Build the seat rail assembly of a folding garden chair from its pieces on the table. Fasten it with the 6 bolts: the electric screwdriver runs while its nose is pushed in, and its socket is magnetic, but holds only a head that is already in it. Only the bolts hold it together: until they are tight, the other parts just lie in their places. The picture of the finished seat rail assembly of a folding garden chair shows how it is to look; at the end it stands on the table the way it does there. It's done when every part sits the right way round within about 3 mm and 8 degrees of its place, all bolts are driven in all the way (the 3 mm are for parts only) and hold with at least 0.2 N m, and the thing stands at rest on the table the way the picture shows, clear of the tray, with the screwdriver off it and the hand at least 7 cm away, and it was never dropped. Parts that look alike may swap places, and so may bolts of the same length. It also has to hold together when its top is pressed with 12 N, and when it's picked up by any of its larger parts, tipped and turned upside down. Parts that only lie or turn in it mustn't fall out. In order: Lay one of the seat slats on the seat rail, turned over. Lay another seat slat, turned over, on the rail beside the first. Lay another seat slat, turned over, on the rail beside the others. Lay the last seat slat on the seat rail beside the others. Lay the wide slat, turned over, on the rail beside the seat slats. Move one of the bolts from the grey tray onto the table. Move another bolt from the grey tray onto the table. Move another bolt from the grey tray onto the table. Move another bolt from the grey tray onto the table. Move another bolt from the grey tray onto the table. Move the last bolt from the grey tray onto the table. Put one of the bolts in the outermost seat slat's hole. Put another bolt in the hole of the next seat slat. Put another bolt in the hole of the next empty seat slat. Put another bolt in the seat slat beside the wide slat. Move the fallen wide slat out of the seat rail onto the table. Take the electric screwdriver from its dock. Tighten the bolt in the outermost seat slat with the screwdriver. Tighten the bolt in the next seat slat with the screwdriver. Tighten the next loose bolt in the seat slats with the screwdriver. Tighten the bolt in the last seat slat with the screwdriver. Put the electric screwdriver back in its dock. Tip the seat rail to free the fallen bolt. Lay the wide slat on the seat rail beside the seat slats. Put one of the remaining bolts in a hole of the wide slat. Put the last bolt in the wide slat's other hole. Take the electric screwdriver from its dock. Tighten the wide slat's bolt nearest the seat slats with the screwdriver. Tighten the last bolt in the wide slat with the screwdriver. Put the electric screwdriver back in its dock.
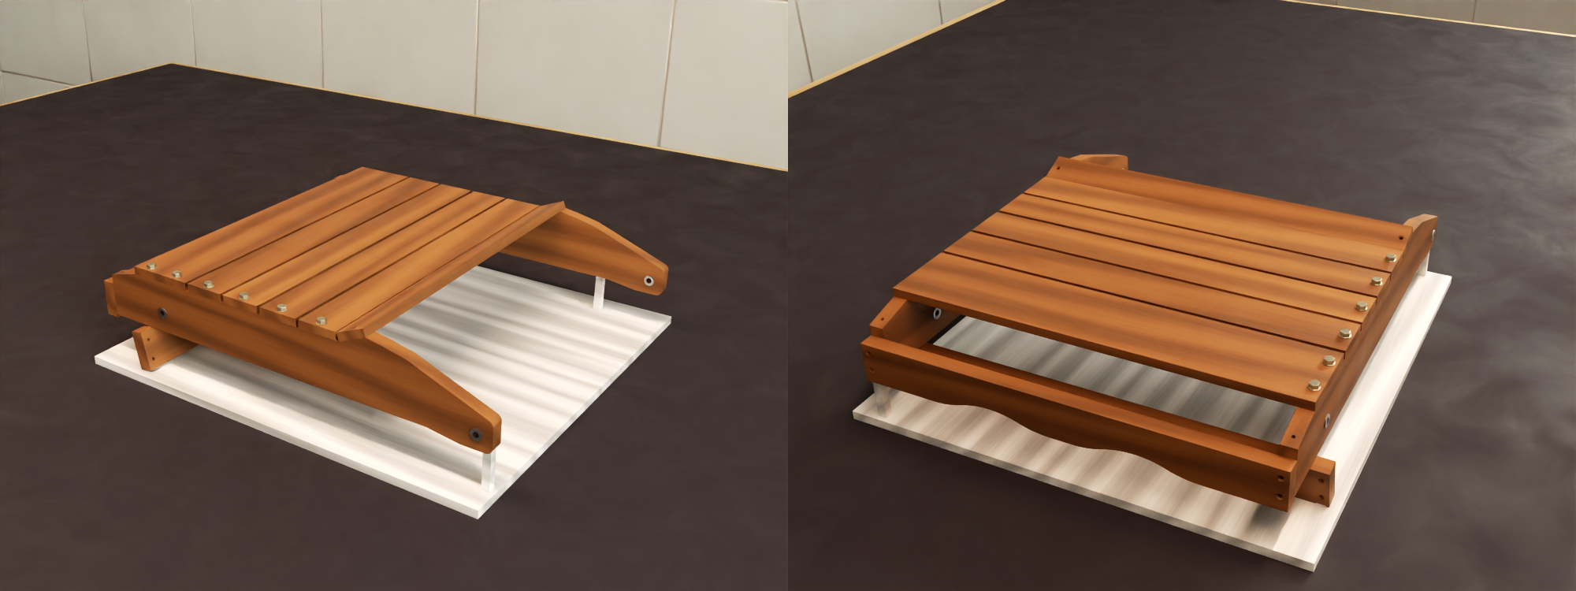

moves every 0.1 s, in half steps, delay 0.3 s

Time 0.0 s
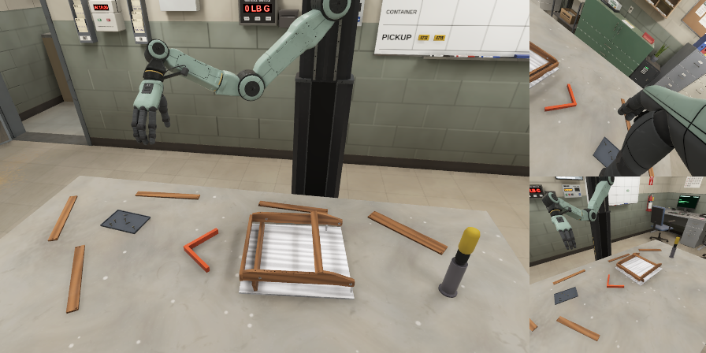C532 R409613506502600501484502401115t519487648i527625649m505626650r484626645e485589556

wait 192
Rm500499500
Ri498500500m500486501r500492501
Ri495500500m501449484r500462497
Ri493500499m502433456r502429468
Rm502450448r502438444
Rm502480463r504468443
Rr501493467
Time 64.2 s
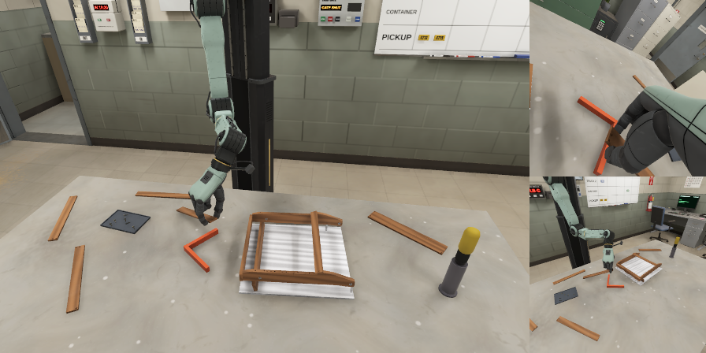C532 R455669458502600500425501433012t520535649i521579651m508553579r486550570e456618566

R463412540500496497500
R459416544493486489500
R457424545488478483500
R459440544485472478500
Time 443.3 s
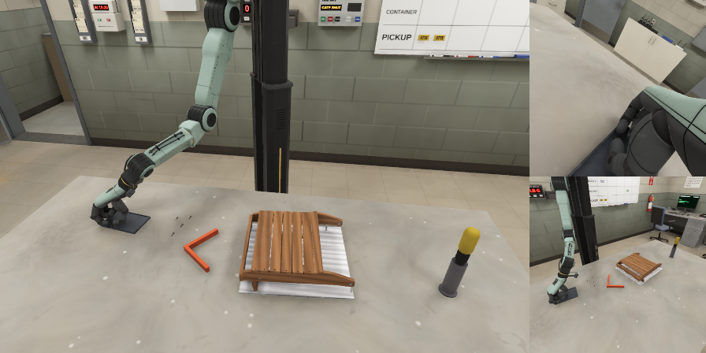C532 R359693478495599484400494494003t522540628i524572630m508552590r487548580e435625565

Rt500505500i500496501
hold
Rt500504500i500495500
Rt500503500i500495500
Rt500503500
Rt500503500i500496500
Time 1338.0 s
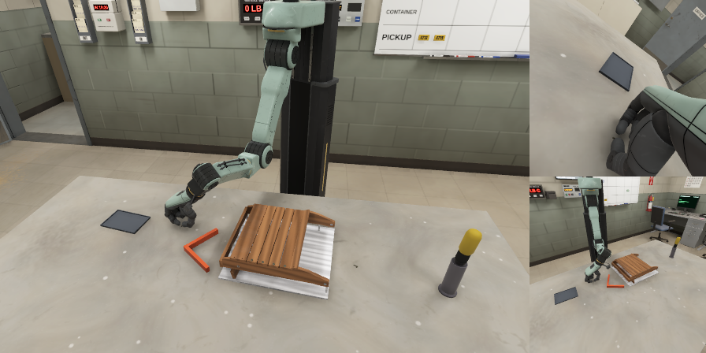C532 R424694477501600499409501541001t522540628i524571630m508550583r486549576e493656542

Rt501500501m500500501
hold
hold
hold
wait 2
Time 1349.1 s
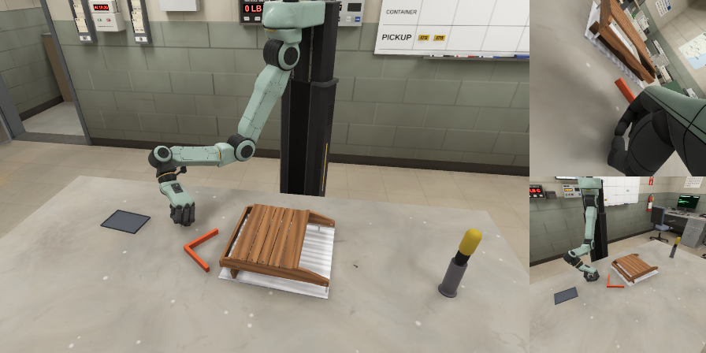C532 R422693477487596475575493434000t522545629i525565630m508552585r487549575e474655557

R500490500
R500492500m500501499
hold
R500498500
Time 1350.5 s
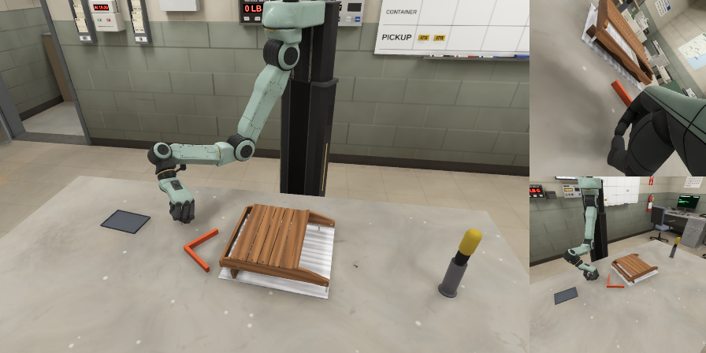C532 R422690477487596475575493434000t522546629i525564630m508553581r486550573e474655557

R505484494503502500500m500500501
R511468486503504500500
R520442478504506501500t500502499i500499499r500500501
R529422470507510501500m500499501
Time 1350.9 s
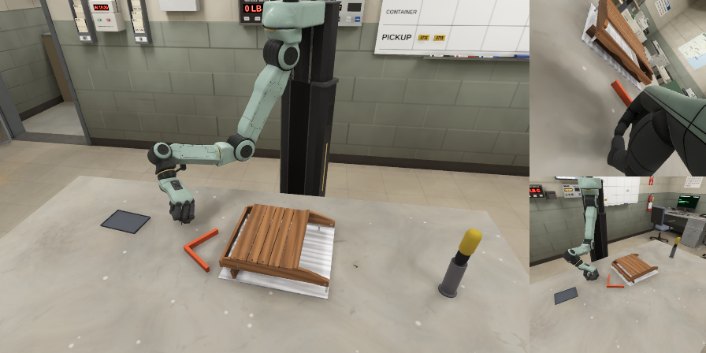C532 R422690477487596475575493434000t522546629i525564631m508553581r486550573e474655557

R538418459510514500500m500499502
R547426448511516499500r500500501
R557446435514518498500
R566466427516522500500
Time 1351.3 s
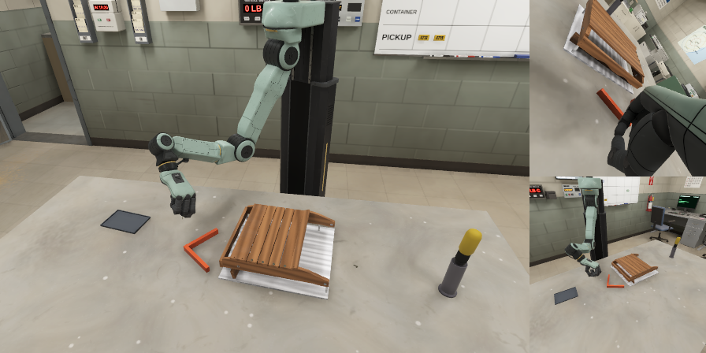C532 R426680474486597478572495431000t522546629i525564631m508553582r486550573e474654553

R570484423516524500500r500500501
R571496421516524500500
R571500421516524500500
R571500421514524501500m500500501
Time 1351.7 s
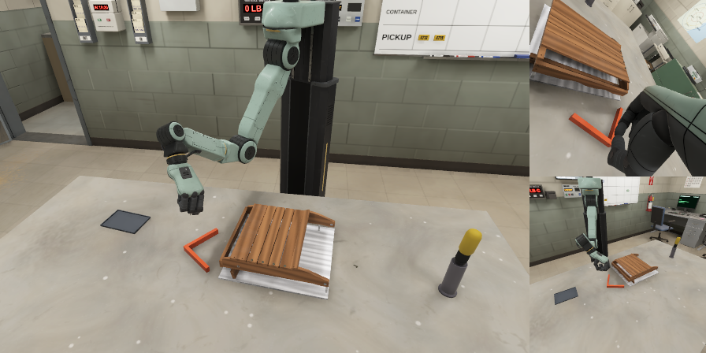C532 R437666462484598491562503422000t522546629i525565631m508552584r486550574e477650542

R571500421514524501500
R572502422516524500500
R571504421514524501500
R568508424514522501500
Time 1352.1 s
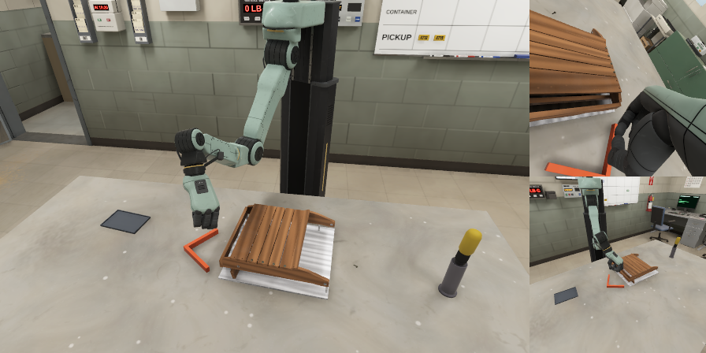C532 R454665443484598509544515412000t522546629i525565631m509552584r486550575e485645529

R562510432513520500500
R552510442512518502500
R535508459507512501500
R522506476503508500500
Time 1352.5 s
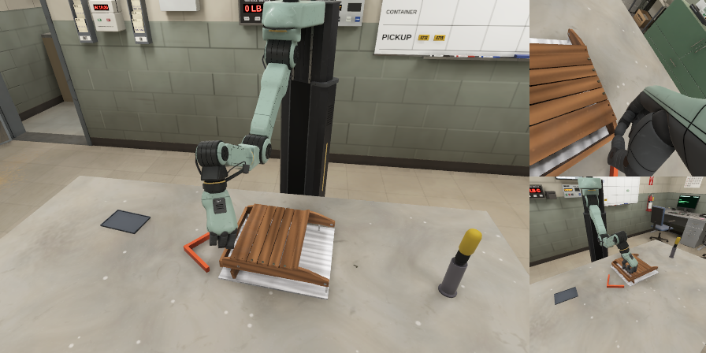C532 R470666426487596525527527408000t522546629i525565631m509552584r486550575e493636515

R507504491
R501502498
hold
hold
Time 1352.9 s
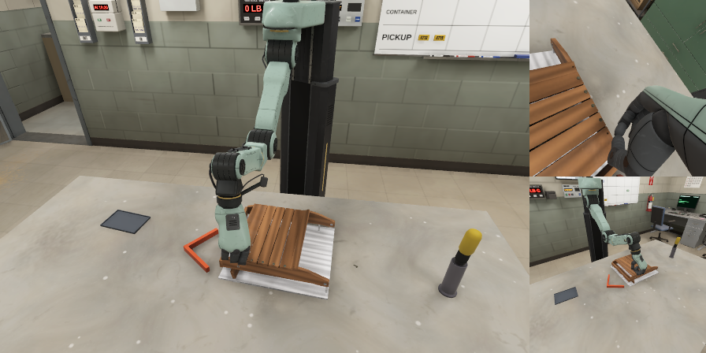C532 R479668417489594533517534408000t522546629i525565631m509552584r486550575e497627506

hold
hold
hold
hold
hold
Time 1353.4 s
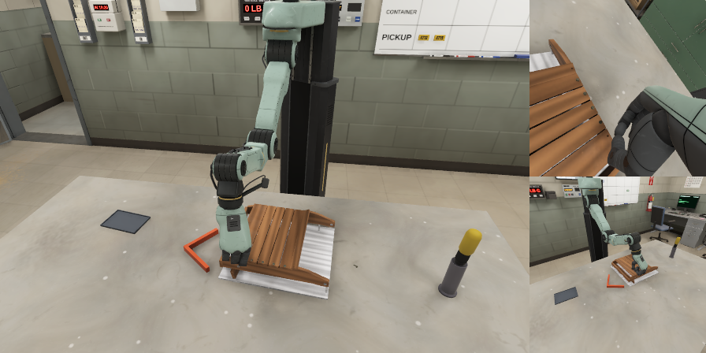C532 R480668416489594532517534407000t522546629i525565631m509552584r486550575e497627506

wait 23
Ri500499500
hold
hold
hold
hold
hold
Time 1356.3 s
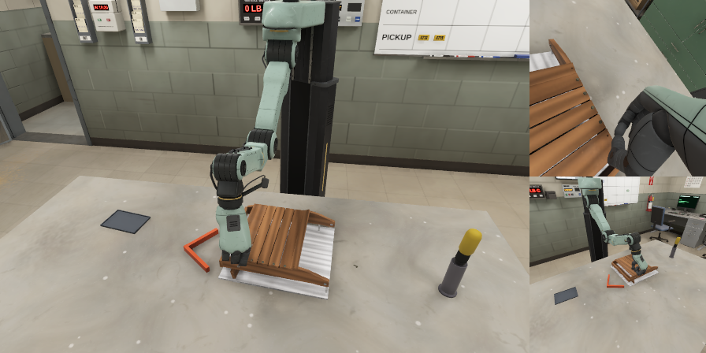C532 R480668417489594532517534407000t522546629i525565631m509552584r486550575e497627506

R504504501
R512506502
R512508502
R509510502
R504508501
R502506501i500498499
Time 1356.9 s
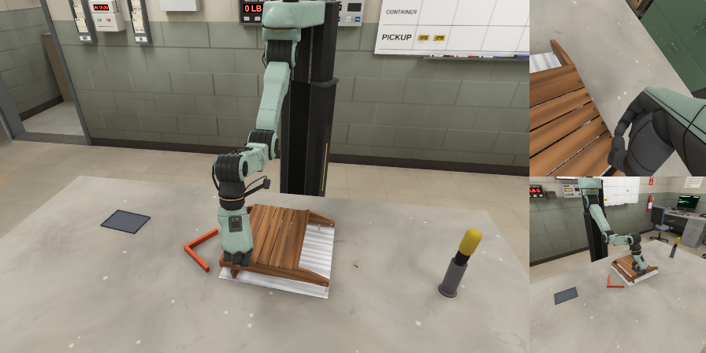C532 R481669417489594532517534407000t522546629i525565631m509552584r486550575e498628506

hold
hold
hold
hold
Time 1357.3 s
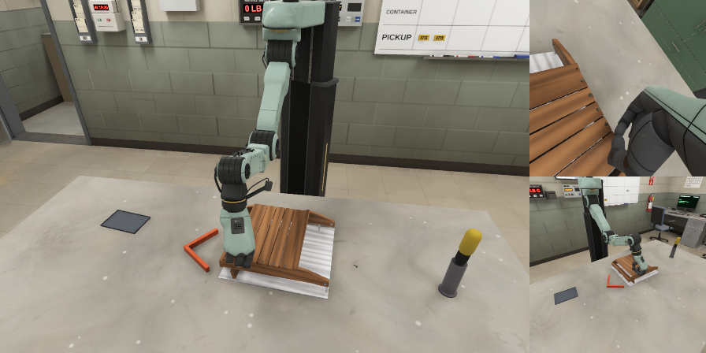C532 R482671417489594532517534407000t522546629i525565631m509552584r486550575e499629507

R500500500
R500502500
R500506500
R500506500
R500504500
hold
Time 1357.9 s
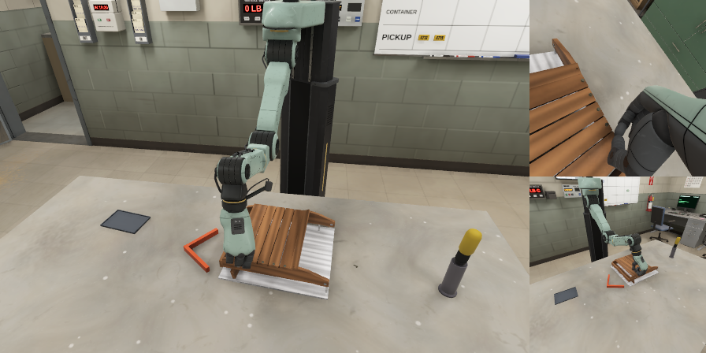C532 R482671417489594532517534407000t522546629i525564631m509552584r486550575e499629507

hold
hold
R500500500
R500502500
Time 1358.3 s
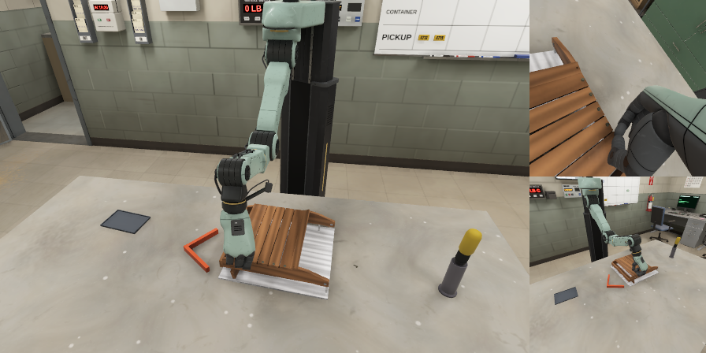C532 R482672417489594532517534407000t522546628i525564631m509552584r486550575e499629507

hold
hold
hold
hold
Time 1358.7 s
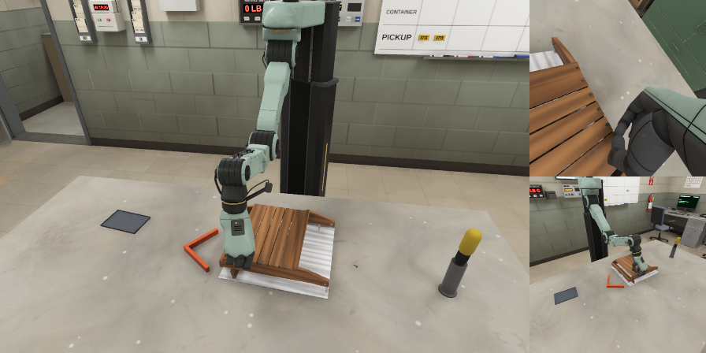C532 R482672417489594532517534407000t522546628i525564631m509552584r486550575e499629507

hold
hold
R500504500
hold
Rt500501500
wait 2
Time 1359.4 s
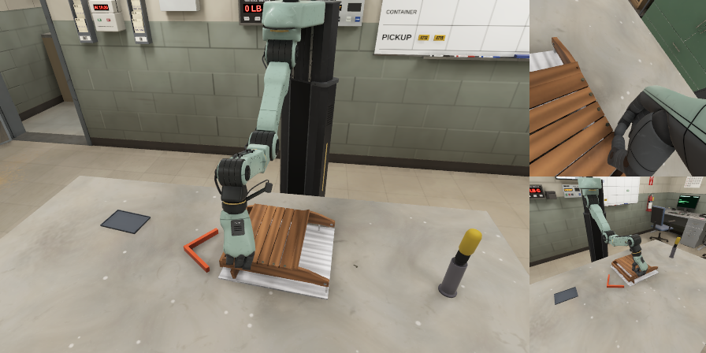C532 R482672417489594532517534407000t522546628i525564631m509552584r486550575e499629507

hold
hold
hold
hold
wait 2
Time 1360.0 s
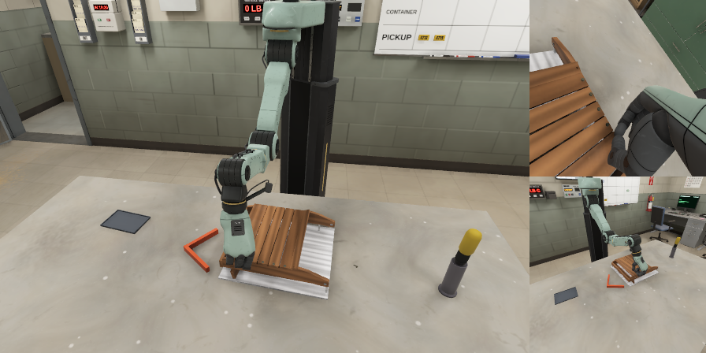C532 R482672417489594532517534407000t522546628i525564631m509552584r486550575e499629507

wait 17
Rt501501500
hold
hold
R500504500
hold
hold
hold
hold
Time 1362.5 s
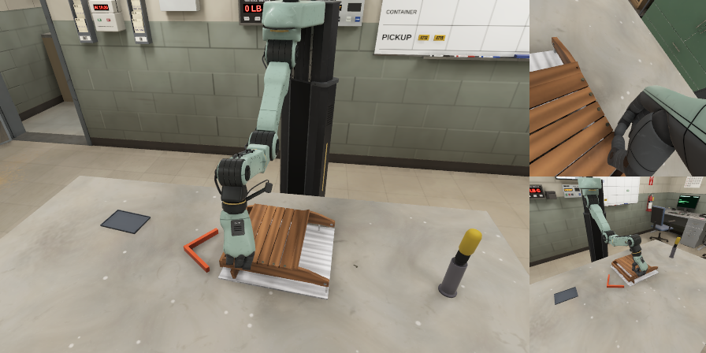C532 R482672417489594532517534407000t522546628i525564631m509552584r486550575e499629507

hold
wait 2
R499502502
hold
hold
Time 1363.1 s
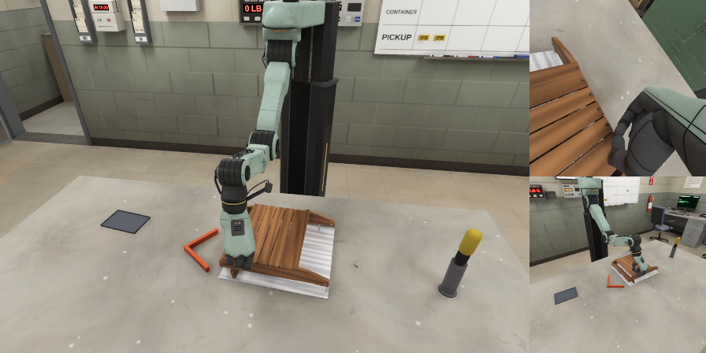C532 R482672417489594532517534407000t522546628i525564631m509552584r486550575e499629507

hold
hold
hold
hold
